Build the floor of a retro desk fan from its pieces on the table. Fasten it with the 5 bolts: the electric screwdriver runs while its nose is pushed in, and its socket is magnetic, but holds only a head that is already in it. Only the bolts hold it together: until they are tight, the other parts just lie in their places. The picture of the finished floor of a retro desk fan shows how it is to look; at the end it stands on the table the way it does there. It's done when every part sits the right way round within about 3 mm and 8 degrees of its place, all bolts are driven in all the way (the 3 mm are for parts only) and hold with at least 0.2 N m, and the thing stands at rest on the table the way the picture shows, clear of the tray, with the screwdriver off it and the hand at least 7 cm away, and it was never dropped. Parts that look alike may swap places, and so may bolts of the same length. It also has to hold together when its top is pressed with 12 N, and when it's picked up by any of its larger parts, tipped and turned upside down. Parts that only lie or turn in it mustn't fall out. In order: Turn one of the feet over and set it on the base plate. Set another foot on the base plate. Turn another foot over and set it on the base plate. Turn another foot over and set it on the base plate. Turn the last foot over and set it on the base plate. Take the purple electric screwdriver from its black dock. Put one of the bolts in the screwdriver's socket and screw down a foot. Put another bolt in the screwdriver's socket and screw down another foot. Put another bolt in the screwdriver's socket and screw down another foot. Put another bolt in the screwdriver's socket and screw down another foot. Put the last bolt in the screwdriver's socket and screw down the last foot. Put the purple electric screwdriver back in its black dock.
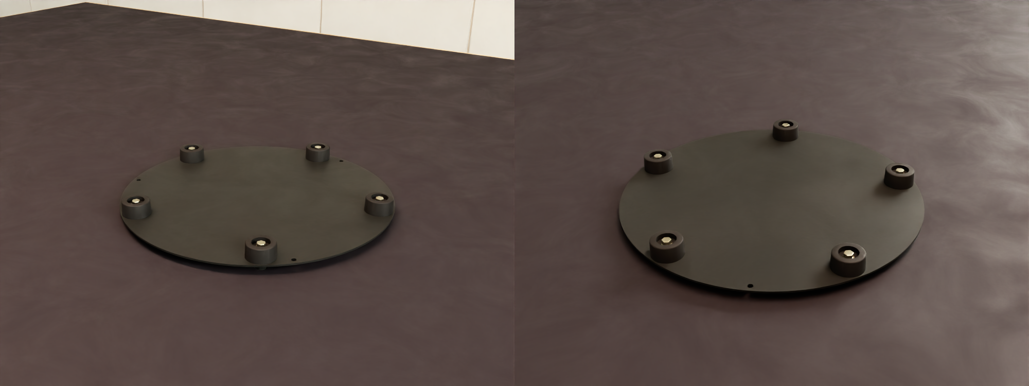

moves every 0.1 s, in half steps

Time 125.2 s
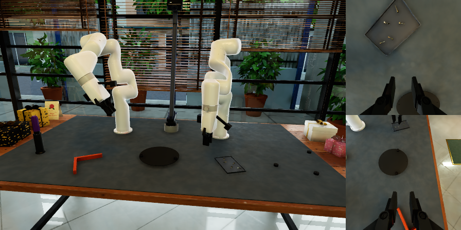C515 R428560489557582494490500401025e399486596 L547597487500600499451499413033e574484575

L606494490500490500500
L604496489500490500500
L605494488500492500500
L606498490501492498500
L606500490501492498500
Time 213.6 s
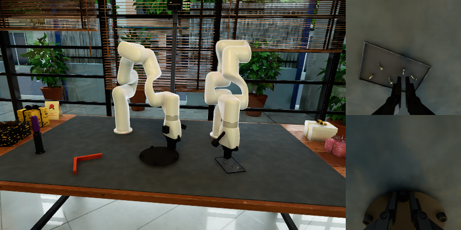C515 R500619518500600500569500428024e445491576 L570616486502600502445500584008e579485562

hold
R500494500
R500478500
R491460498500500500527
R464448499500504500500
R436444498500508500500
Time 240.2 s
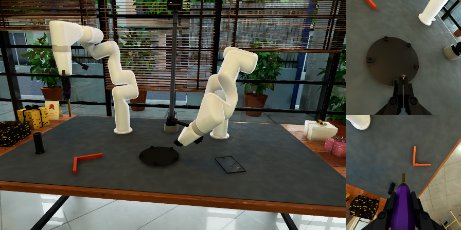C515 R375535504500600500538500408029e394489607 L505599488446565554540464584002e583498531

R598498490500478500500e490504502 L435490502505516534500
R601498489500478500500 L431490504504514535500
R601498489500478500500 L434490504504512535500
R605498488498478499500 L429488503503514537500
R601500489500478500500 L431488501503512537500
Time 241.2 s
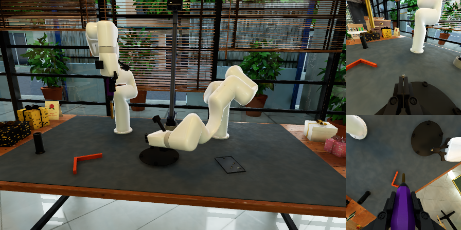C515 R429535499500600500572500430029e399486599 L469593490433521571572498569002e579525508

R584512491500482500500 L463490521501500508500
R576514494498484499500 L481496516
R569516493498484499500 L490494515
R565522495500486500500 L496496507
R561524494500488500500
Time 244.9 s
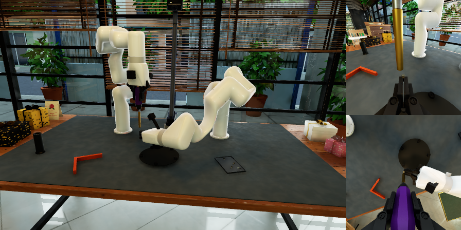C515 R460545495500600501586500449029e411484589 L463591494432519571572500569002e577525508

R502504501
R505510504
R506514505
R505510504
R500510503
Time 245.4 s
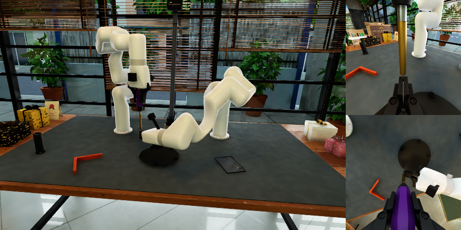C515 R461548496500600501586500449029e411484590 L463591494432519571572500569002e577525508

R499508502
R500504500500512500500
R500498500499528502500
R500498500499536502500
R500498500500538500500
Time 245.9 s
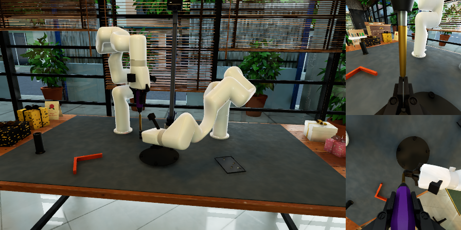C515 R461549496500600500574500432029e411484590 L463591494432519571572500569002e577525508

R500500500500540500500
R502500501500538500500
R499500502500538500500
R499498502500538500500
R502498501499538502500
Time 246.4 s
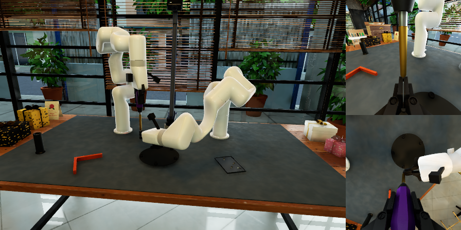C515 R461549497500600500544500410029e411484591 L463591494432519571572500569002e577525508

R503500500499538502500
R500500500500538500500
R500498500500540500500
R500498500500538500500e493500499
R500498500500538500500
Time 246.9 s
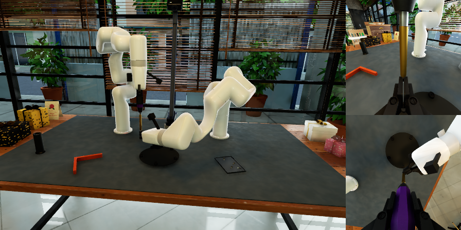C515 R461549497500600500512500401029e411484591 L463591494432519571572500569002e577525508

R499498502500538500500
R500500503500536500500
R502500501499518502500
R498500499500494500500
R498498499500476500500
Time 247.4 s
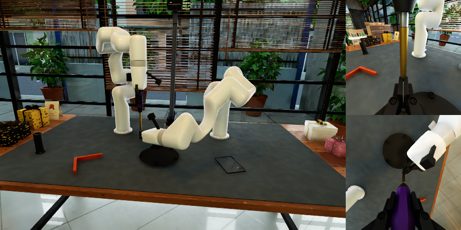C515 R461549497500600500494500400029e411484591 L463591494432519571572500569002e577525508

R500498500500472500500
R500498500502480501500
hold
R500500500
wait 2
R500498500500500500500
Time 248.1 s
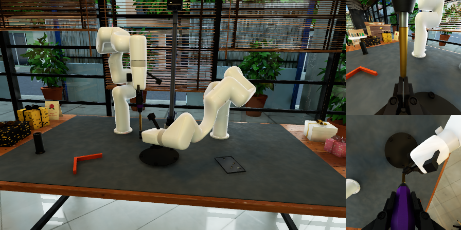C515 R461549497500600500506500400029e411484591 L463591494432519571572500569002e577525508

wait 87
L500500500500500500514
L500500500500500500506
hold
hold
hold
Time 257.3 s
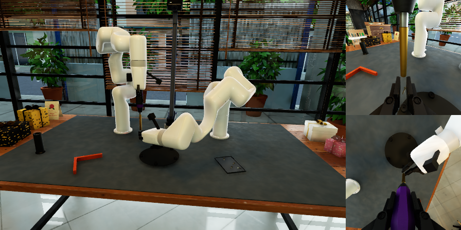C515 R461549497500600500506500400029e411484591 L463591494432519571572500569012e577525508

hold
hold
hold
L505498494
L517496483
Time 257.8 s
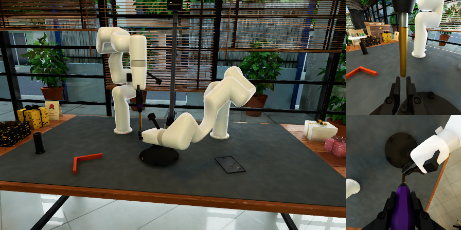C515 R461549497500600500506500400029e411484591 L464591494432519571572500569012e577525508

L531506476497496495500
L540526484489492485500
R500506500 L538540498484488479500
R500524500 L536550507480486475500
R500550500 L539558507479482472500
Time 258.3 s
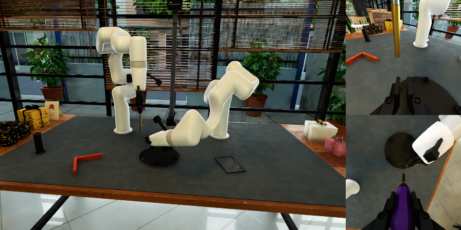C515 R461551497500600500506500400029e411484591 L473598491430536562566498575012e581517513

R502574501 L535556511478482473500
R502590501 L536556507478482473500
R499588502500500500500 L532550506480482477500
R497572500 L525544508485486484500
R499552502 L515540505492492491500
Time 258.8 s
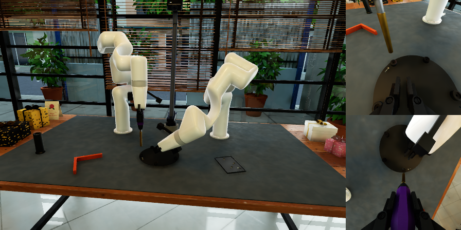C515 R461573497499600501506501400029e414484588 L482612493432559543553499585012e581506521

R500532500 L506532502497496495500
R500518500 L500520503
R500510500 L499512502
R500502500 L501510498
R500498500 L500506500
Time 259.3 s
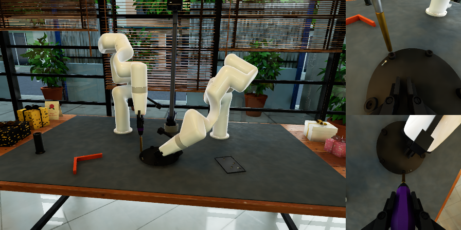C515 R461579497500600501506501400029e415484587 L483618493433562541551499586012e580508520

L500504500
L500504500
L500506500
L500508500
L500510500
L502512501
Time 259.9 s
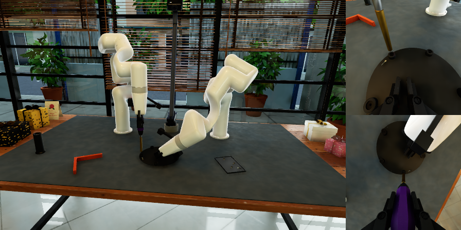C515 R461579497500600501506501400029e415484587 L483618493433561541552500586012e580509519

L502514501
L502516501
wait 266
R500496500
R500480500
R498458499
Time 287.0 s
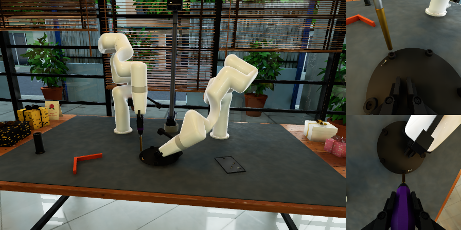C515 R461578497500600501506501400029e415484587 L483618493433561541552500585012e580509519

R489434498500494500500
R470428501502488501500
R442426500500478500500
R417438505500468500500e451506532 L502512501
R406448509502462501500 L504498498
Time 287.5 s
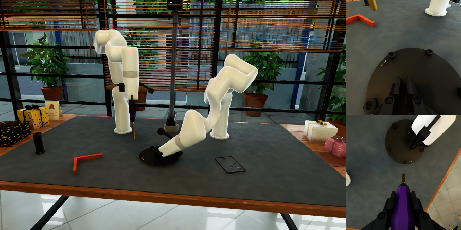C515 R449560498500600500522500402029e406485594 L483618493433561541552499586012e580509519

R410448510502462501500 L505480497497500497497
R411448508502464501500 L501466493485506493500
R421452506500468500500 L488462492476512488500
R442464506502476501500 L478474495473514482500
R463474503502484501500 L477486493472516481500
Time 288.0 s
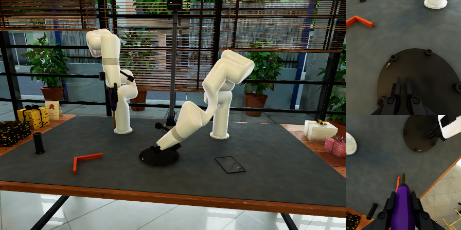C515 R428547500500600500550500414029e397487601 L481612492441572536558507582009e576502526

R480484502502490501500 L475492495472518481500
R487490500500494500500 L477500493470518480500
L475500492471518478500
L474496496474518478500
L477496493474520478500
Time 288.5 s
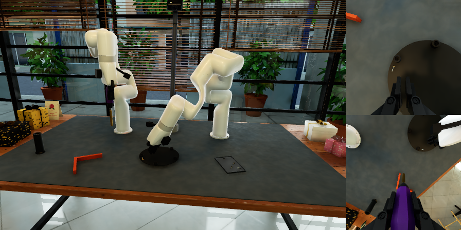C515 R425545500499600501555501417029e396487602 L475611490462589524573514567009e565499532

R500498500 L475494495474520478500
L475496495475520476500
L475496495475522476500
L478496495477522475500
L477494496478522473500
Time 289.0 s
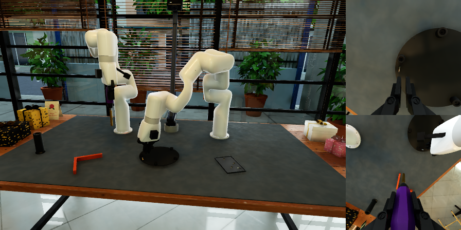C515 R425545500499600501555501417029e396487602 L468610488485599508587510548009e554500536

L478496495481520476500
L483504496484516479500
L491518498489510485500
L493528502495506493500
L500528500
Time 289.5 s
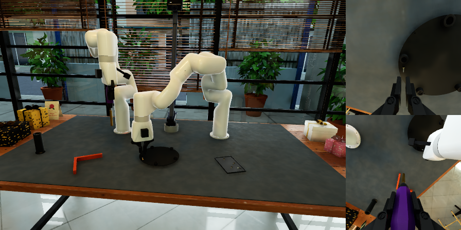C515 R425545500499600501555501417029e396487602 L464613488501600497593500536009e546504537

L500516500
hold
L502504501
hold
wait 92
L500502500
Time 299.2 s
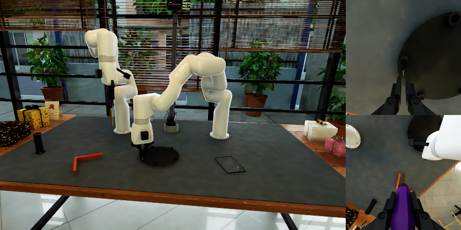C515 R425545500499600501555501417029e396487602 L464615488501600497593500536009e546505536

L501508498
L501512498
L500512497500502500500
L500512497
L501512498
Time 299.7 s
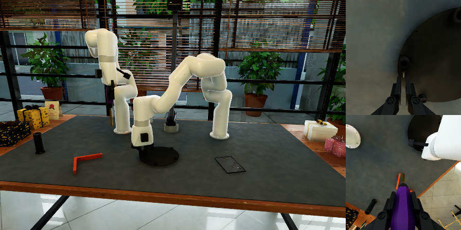C515 R425545500499600501555501417029e396487602 L464617487501600497594500535009e545506535

L501512498
L500508500
L500506500
L499506502
hold
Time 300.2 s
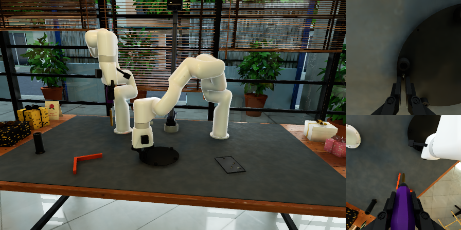C515 R425545500499600501555501417029e396487602 L464620487501600497594500535009e544507535

L500502500
hold
hold
L500502500
hold
L500500500
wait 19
L500500500500500500491
hold
hold
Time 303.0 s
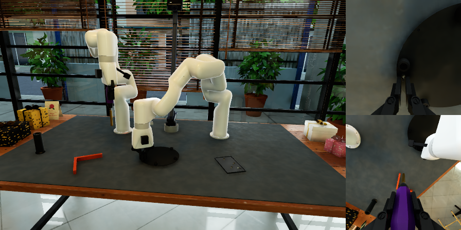C515 R425545500499600501555501417029e396487602 L464620487501600497594500535007e544507535

hold
hold
hold
hold
hold
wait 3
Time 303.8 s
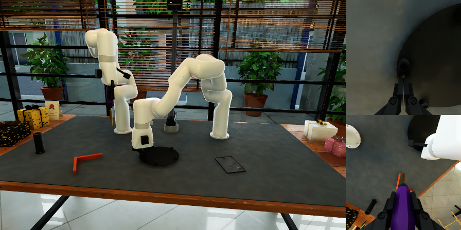C515 R425545500499600501555501417029e396487602 L464620487501600497594500535002e544507535

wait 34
L500492500
L500476500
L493464499506498505500
L483464501515494513500
L479472503521492518500
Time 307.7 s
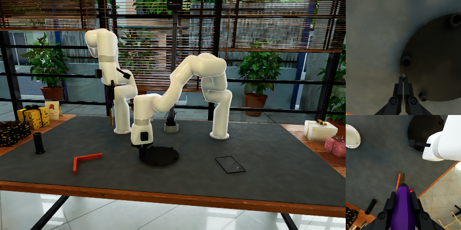C515 R425545500499600501555501417029e396487602 L463614487496600502593503537002e547506535

L474476506526492522500
L474482506529490522500
L474484506530490523500
L471482507530492523500
L474484506529492522500
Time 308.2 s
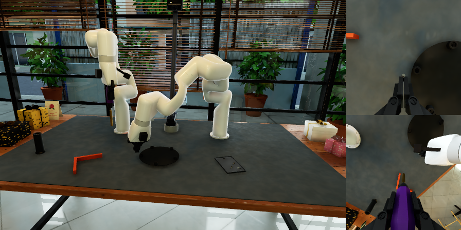C515 R425545500499600500555501417029e396487602 L456609489478595523589510545002e552509527

L473482503530490520500
L472482502531490522500
L472484502531492522500
L473484503530492520500
L474482506530492520500
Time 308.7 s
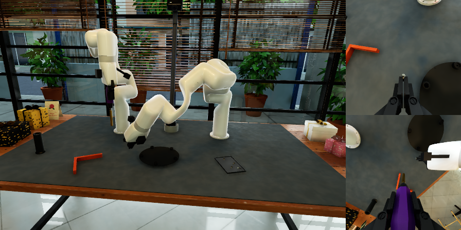C515 R425545500499600500555501417029e396487602 L448603490456577546581512557002e556516519

L472482508533492520500
L473482503533494520500
L472482505531494519500
L473480503531494519500
L475482505531494519500
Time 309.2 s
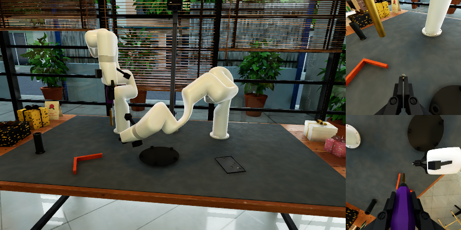C515 R425545500499600500555501417029e396487602 L440598492441552562576509565002e558527511

L476484503533494517500
L475482505533496517500
L472482511531498516500
L469480515527498515500
L468482522519498511500
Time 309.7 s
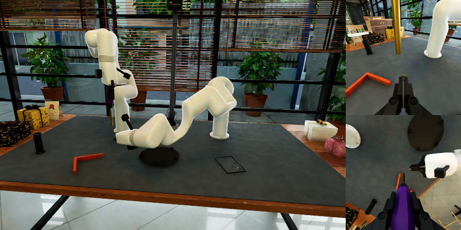C515 R425545500499600501555501417029e396487602 L433593494433523570572501569002e557540507

L472488523
L482492518
L488494514
L493498508
hold
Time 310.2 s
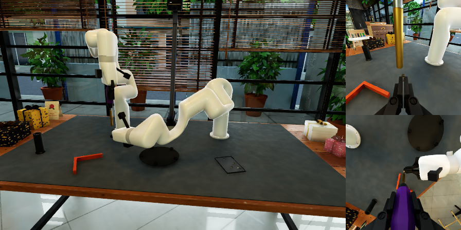C515 R425545500499600501555501417029e396487602 L428591498432519571572500569002e555541507

hold
hold
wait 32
R503502500
R506510502
R507514504
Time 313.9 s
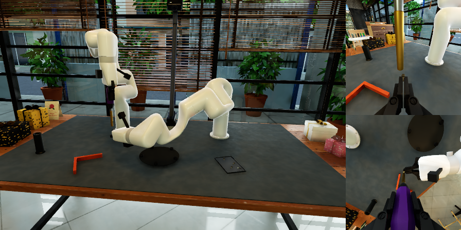C515 R425546500499600501555501417029e396487602 L428591498432519571572500569002e555541507

R507512504
R504510501
R503510500
R501504498500510500500
R500500500500526500500
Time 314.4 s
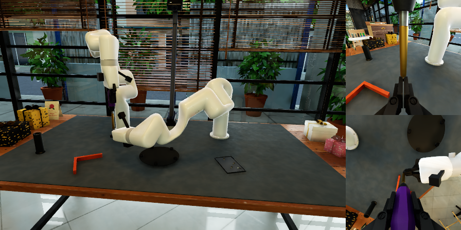C515 R426549501499600501553501415029e396487602 L428591498432519571572500569002e555541507

R500500500500536500500 L500498500
R500500500500540500500
R500500500500538500500
R500500500500538500500
R500498500498540499500
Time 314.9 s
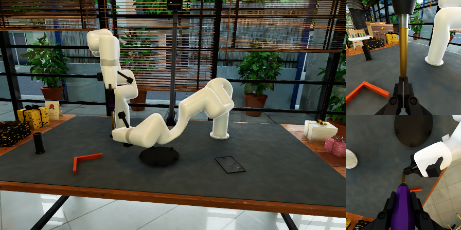C515 R426549500500600501520501402029e399487603 L428591498432519571572500569002e555541507

R502498501500540500500
R500498500500538500500
R500498500500538500500
R500498500500538500500
R501498498500538500500
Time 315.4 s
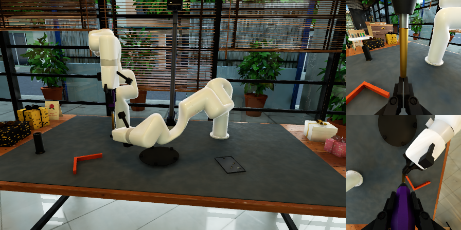C515 R427549500500600501483501402029e401486603 L428591498432519571572500569002e555541507

R500498500500540500500
R500498500500538500500
R500498500500538500500
R500498500500538500500
R500498500
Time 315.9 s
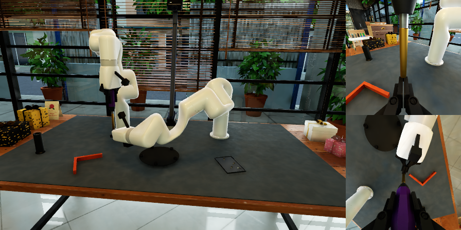C515 R427549500500600501448501414029e403486604 L428591498432519571572500569002e555541507

R500500500500494500500
R500500500500478500500
R500498500500474500500
R500498500500480500500
R500498500500490500500
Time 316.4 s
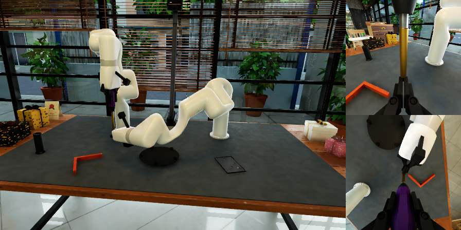C515 R427549500500600501460501408029e403486604 L428591498432519571572500569002e555541507

hold
hold
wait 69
L500500500500500500514
L500500500500500500506
hold
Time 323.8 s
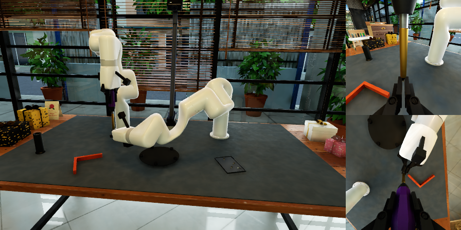C515 R427549500500600501462501408029e403486604 L428591498432519571572500569011e555541507

hold
hold
hold
L503500497
L516498487
L534500476498498499500
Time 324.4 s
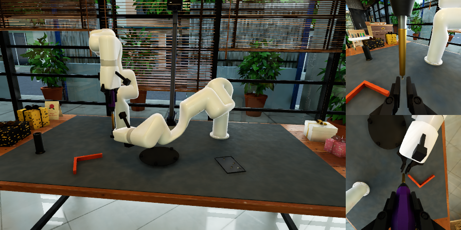C515 R427549500500600501462501408029e402486604 L431591496432519571572500570012e556541507

L559512474494494492500
R503500500 L578526485489494485500
R514506499 L590536493486490480500
R531516498 L596540498483488477500e559418524
R554530496 L598542502483488477500
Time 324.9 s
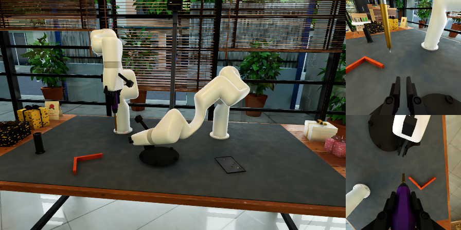C515 R431552500500600501461501408029e403486603 L453599493430538561565498576012e571525509

R568540495 L598540499483486477500
R582548494 L603542499483484477500
R585550493 L598540499483486480500
R586548495498500499500 L589546500484488481500
R580548495 L569546499488488487500
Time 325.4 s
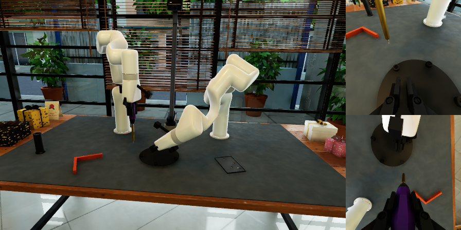C515 R453565498500600501462501408029e410484595 L479610493432559544553499585012e582509519

R562550495 L540542503494494492500
R544552495 L517536502497498495500
R520544496 L502522501
R505532497 L499514502
R497520497 L498508499
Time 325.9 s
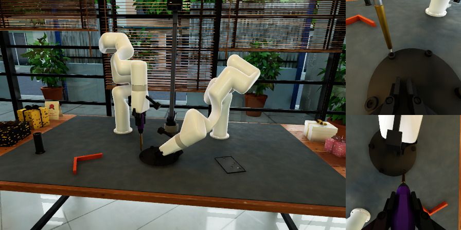C515 R461577497500600501462501408029e416484588 L483618493433562541552500586012e583509519

R497512497 L497506500
L500506500
L500504500
L500504500
L500506500
L500508500
L500510500
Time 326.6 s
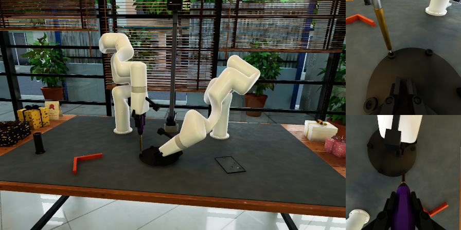C515 R461578497500600501462501408029e416484588 L483618493433562541552500585012e583510518

hold
L500512500
hold
hold
hold
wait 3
